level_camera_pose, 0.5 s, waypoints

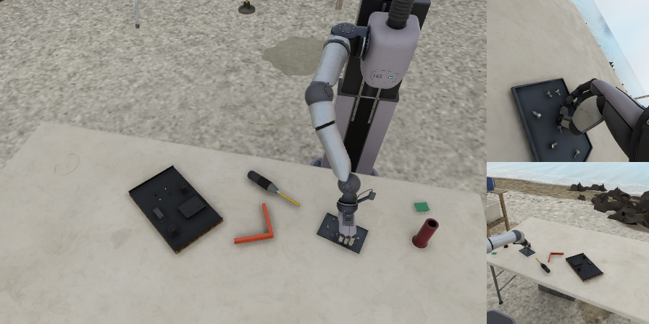R 326 1120 626, 0 100 0, -6 0 -100, 2, tips 14 28 91, 15 50 92, 5 36 63, -8 34 56. Base. Camera 1125, -1 76 65, 100 1 0
R582780407500600500494500400002t500500500i500500500m500500500r500500500 B500500500

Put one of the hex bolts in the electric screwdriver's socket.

R582781407500600500494500400002i500500501m500500499 B501500500
